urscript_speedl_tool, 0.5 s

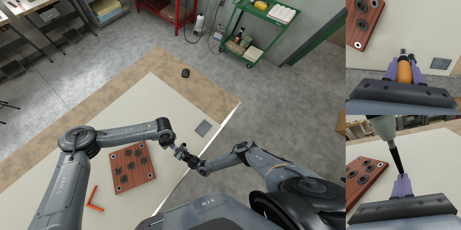R -14 904 101, -72 42 56, 61 0 79, 3. L -27 759 104, 2 100 4, 70 -4 71, 31. Base. Camera 1023, 0 93 36, 100 0 0

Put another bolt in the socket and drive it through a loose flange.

speedl(in_tool([0.000, 0.000, 0.000, 0.00, 0.00, 0.00]), a=5) # right
rq_move(255) # right
speedl(in_tool([0.001, 0.011, 0.001, 0.09, 0.01, -1.15]), a=5) # left
rq_move(254) # left
set_base([0.000, 0.000, 0.000])
